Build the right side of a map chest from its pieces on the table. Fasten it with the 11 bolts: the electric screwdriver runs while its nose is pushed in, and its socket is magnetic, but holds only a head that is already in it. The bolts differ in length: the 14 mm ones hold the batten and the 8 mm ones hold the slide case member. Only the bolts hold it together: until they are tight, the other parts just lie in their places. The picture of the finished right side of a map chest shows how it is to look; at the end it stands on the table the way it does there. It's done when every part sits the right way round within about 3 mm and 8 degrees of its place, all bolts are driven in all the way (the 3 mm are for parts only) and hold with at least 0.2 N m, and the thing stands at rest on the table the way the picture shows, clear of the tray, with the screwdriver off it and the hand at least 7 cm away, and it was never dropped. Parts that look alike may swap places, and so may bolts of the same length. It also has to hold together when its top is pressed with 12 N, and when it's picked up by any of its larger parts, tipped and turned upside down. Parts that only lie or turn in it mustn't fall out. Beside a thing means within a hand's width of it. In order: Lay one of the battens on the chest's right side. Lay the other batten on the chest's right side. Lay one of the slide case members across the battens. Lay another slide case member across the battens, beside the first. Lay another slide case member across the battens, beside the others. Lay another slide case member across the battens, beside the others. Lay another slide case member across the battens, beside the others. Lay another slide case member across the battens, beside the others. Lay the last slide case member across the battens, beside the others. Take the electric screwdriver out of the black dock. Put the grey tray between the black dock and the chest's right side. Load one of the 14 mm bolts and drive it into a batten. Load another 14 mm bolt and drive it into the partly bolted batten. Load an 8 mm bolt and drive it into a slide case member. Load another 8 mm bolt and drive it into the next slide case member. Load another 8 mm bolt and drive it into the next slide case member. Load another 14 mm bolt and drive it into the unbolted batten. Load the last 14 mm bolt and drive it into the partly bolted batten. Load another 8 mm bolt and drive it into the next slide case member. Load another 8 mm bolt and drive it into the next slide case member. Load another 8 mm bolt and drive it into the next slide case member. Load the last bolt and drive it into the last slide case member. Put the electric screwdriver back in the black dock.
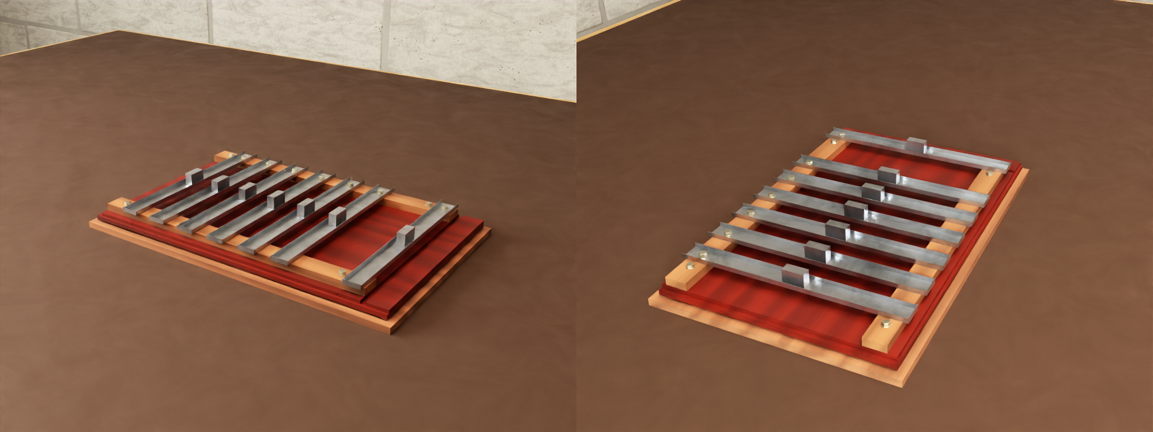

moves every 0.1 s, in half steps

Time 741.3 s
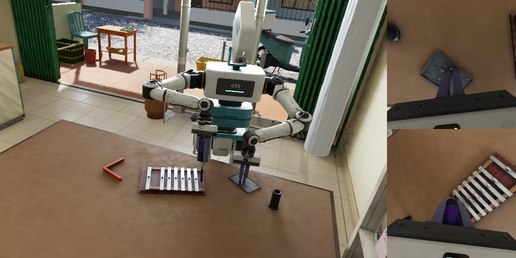C528 R532695546502592461434531569030e462634605 L587733560501600500401501513009e655652589

hold
L500500500500500500508
L500500500500500500497
hold
hold
L500500500500500500508
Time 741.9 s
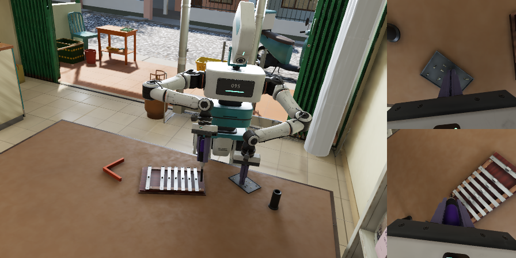C528 R532695546502592461434531569030e462634605 L587733560501600500401501513002e655652589

hold
hold
hold
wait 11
L500500500500500500490
R500490500 L501484502
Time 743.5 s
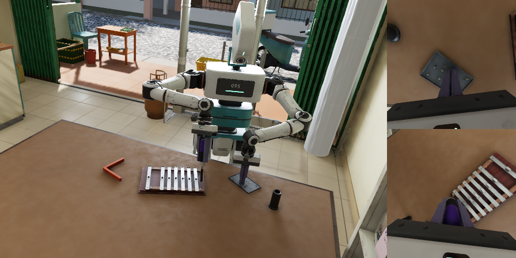C528 R532695546502592461434531569030e462634605 L587733560501600500401501513002e655652589

R501476502 L501462502500502500500
R515466508505488496500 L497448500499514508500
R533466519510470494500 L491448502500532518500
R545472527513458491500 L489462502498548525500
R550476533514454488500 L487480503494556529500
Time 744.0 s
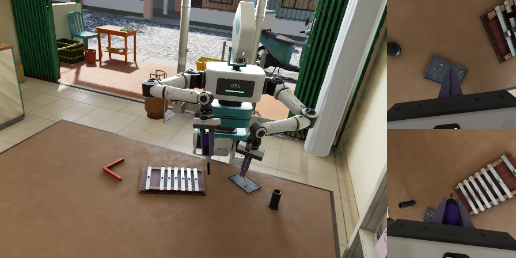C528 R539688551515594470421530554030e462631605 L585721560486599500409487540002e662648590

R550482536512452484500 L485490505489560533500
R550482536511450482500 L485492505485560534500
R550482536507450481500 L487492503482558534500
R553482536504452478500 L487492501478558532500
R553490534503456479500 L486490502474556534500
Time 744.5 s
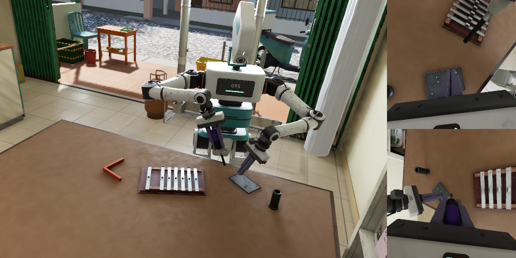C528 R553683561541591491411542517030e462635605 L581719561456590500452476584002e675653598

R552500529501458480500 L487490503471554533500
R543512519500472484500 L490490504468552533500
R531522508499488493500 L490488504467548532500
R518524503 L490490504470540526500
R513520499 L494494502476530521500
